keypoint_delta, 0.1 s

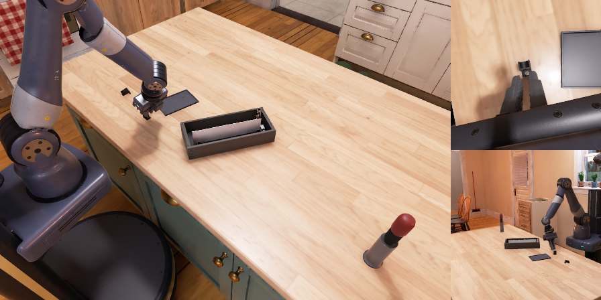R -276 704 834, -31 89 33, 65 -5 76, 12. Base. Camera 748, 0 74 68, 100 0 0

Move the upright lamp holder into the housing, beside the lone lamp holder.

R493484508508510474506503501 B500500500
